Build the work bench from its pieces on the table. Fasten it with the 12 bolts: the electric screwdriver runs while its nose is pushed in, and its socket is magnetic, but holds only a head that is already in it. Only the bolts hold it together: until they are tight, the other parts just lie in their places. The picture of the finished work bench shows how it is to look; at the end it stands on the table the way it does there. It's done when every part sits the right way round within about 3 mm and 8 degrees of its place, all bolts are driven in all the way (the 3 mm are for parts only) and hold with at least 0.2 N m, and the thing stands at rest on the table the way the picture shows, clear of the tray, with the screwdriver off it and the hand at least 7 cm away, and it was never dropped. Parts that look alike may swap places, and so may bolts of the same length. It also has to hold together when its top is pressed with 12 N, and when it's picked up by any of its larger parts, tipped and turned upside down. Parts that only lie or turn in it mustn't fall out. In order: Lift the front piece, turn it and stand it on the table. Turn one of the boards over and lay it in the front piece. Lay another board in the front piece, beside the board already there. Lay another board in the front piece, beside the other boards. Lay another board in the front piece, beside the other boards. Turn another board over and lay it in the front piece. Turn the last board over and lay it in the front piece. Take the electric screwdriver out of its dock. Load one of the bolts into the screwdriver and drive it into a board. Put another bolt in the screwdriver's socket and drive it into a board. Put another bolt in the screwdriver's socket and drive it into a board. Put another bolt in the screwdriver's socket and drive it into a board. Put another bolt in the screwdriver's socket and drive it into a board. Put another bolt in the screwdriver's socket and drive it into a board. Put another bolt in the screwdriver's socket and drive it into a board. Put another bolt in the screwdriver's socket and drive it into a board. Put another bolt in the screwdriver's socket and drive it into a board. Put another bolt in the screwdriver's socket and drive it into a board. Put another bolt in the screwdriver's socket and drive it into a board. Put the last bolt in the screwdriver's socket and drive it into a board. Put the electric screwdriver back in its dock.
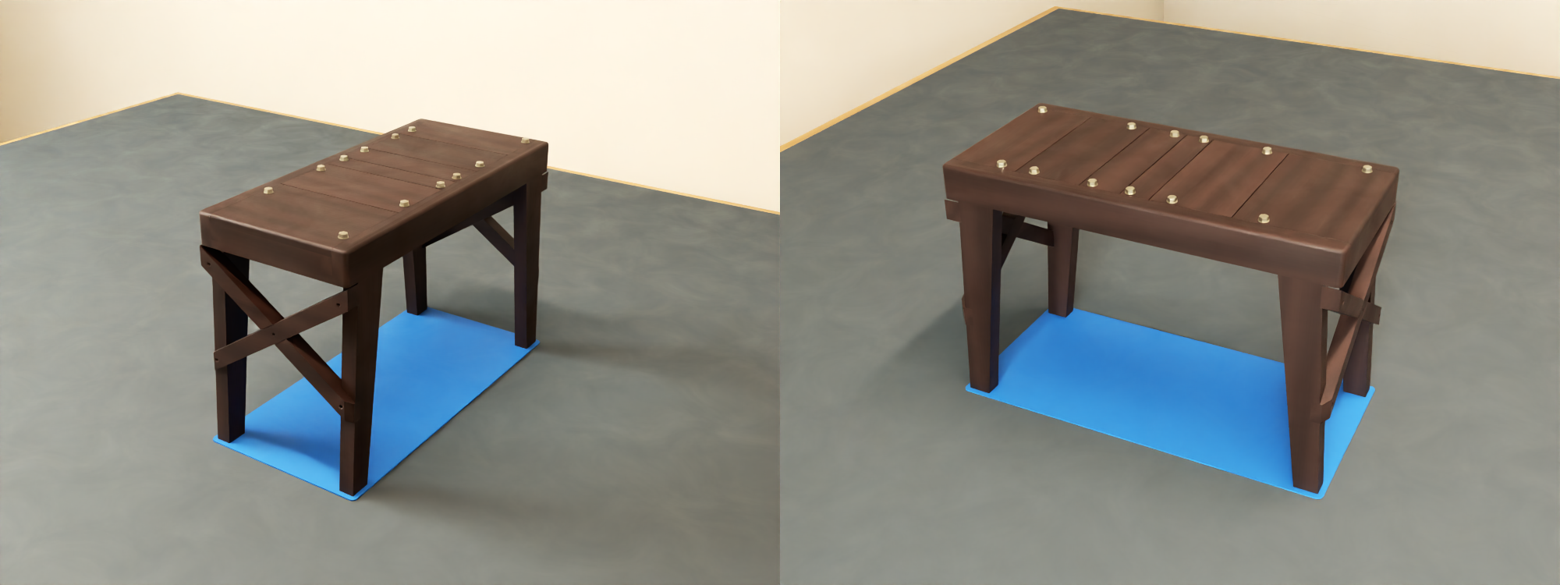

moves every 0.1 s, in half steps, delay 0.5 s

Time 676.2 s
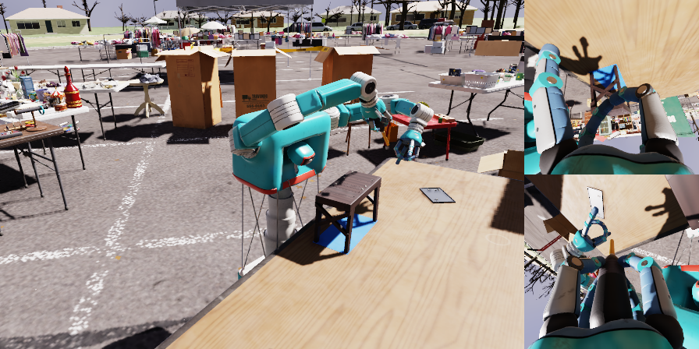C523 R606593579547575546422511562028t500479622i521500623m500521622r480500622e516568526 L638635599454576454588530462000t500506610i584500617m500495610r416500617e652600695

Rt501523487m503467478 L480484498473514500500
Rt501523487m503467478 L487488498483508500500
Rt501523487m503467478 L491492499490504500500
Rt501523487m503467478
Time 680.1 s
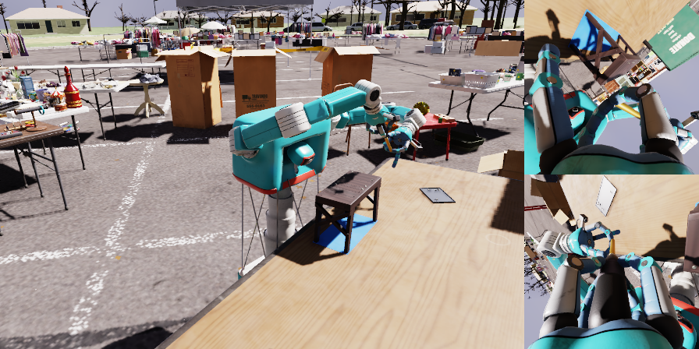C523 R610599581547575547412538527028t500479622i520500623m500521622r480500622e521574526 L626626596437547438570500428000t500506611i584500617m500495611r416500617e651609700

R498500503t501523487m503467479
R499500502t501523487m503467479
Rt501523487m503467479
R499498502t501523487m503467479
Rt501523487m503467479
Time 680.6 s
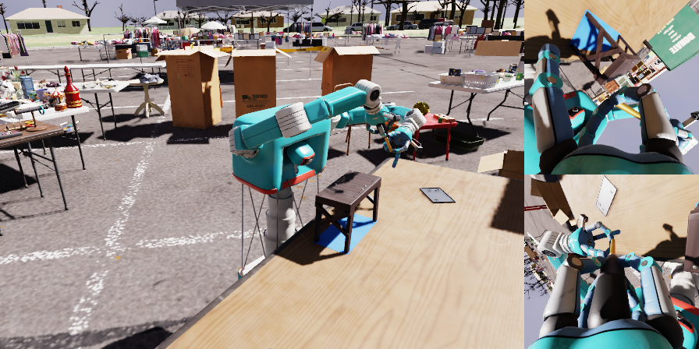C523 R610599581547575547412538527028t500479622i521500623m500521622r480500622e521574526 L626626596437547438570500428000t500506611i584500617m500495611r416500617e651609701

Rt501523487m503467478
R499496502503506502500t501523487m503467478
R499496502510516510500t501523487m503467479
R499496502517524515500t501523487m503467479
R500496503519530519500t501523487m503467479
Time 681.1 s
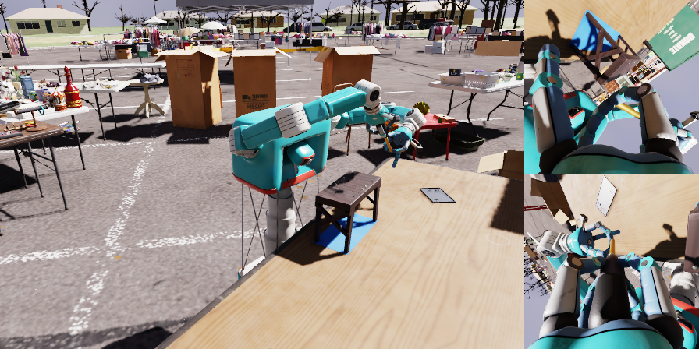C523 R610599581547575547412538527028t500479622i521500623m500521622r480500622e521574526 L626626596437547438570500428000t500506611i584500617m500495611r416500617e651609701

R502496501515526516500t501523487m503467479
R500496503509516509500t501523487m503467479
R499496502501500498500t501523487m503467479
R499496502489480487500t501523487m503467479
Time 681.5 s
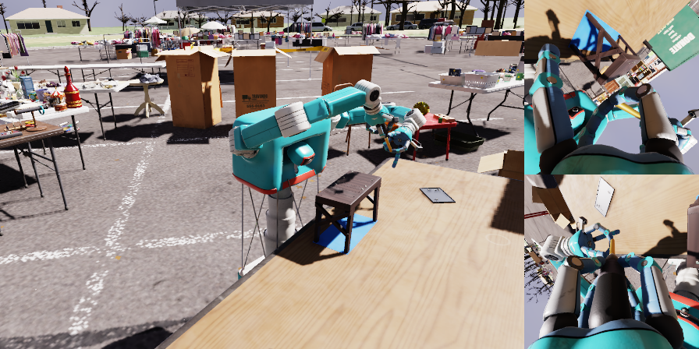C523 R610599580547575547413531538028t500479622i521500623m500521622r480500622e520573526 L626626596437547438570500428000t500506611i584500617m500495611r416500617e651609701

R498496503480468480500t501523487m503467479
R499496504475462477500t501523487m503467479
R498498506473460476500t501523487m503467479
R498498503474458474500t501523487m503467479
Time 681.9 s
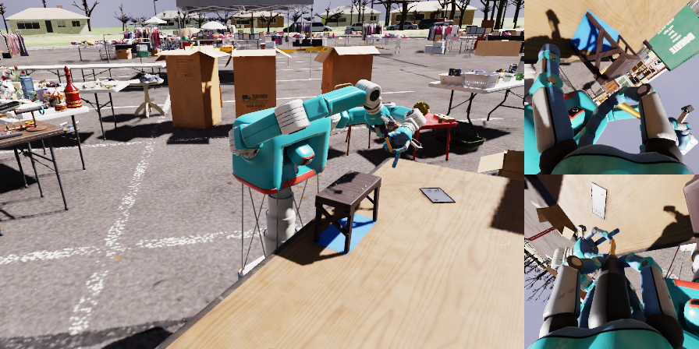C523 R610599580547575546416522550028t500479622i521500623m500521622r480500622e520572527 L626626596437547438570500428000t500506611i584500617m500495611r416500617e651609701

R498498503479464478500t501523487m503467479
R498498503488478486500t501523487m503467479
R498498503495492496500t501523487m503467479
R498498503504506505500t501523487m503467479
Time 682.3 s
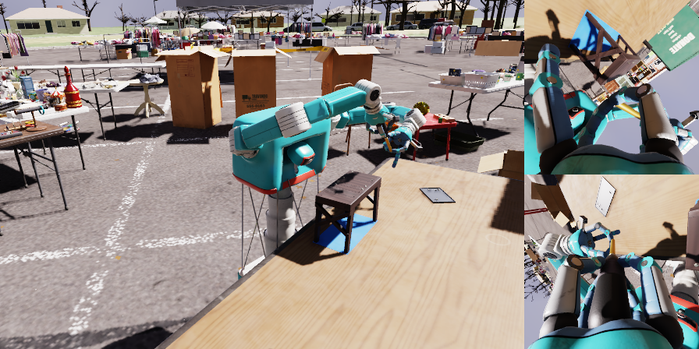C523 R610599581547575546412542521028t500479622i521500623m500521622r480500622e521574526 L626626596437547438570500428000t500506610i584500617m500495611r416500617e651609701

R499498502510518510500t501523487m503467479
R499498502513522512500t501523487m503467478
R499496502511518508500t501523487m503467478
R499496502506508505500t501523487m503467479
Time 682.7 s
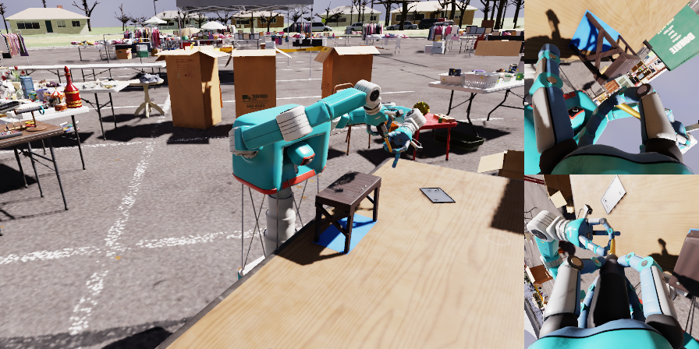C523 R610599581546575547414552501028t500479622i521500623m500521622r480500622e522576525 L626626596437547438570500428000t500506610i584500617m500495611r416500617e651609701

Rt501523487m503467479
Rt501523487m503467479
Rt501523487m503467478
Rt501523487m503467478 Lr499500500
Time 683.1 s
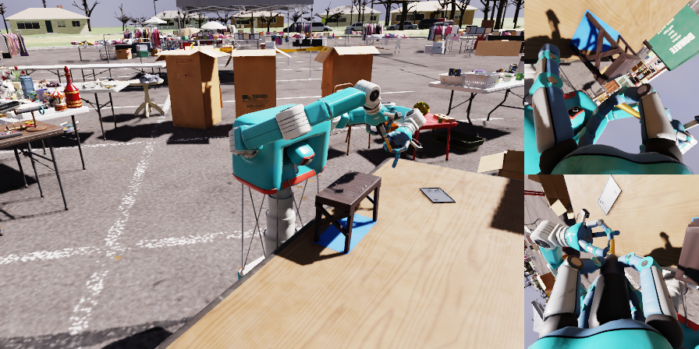C523 R610599581547575547412545517028t500479622i521500623m500521622r480500622e521575525 L626626596437547438570500428000t500506611i584500617m500495610r416500617e651609701

Rt501523487m503467478 Li501500499r499500499
Rt501523487m503467479 Li502500499m500502498r498500499
Rt501523487m503467479 Lt500499499i503500498m500502499r498500498
Rt501523487m503467478 Li503500498r497500498
Rt501523487m503467478 Li503500498r497500498
Rt501523487m503467478
Rt501523487m503467479 Li502500499m500501499r498500499
Rt501523487m503467479
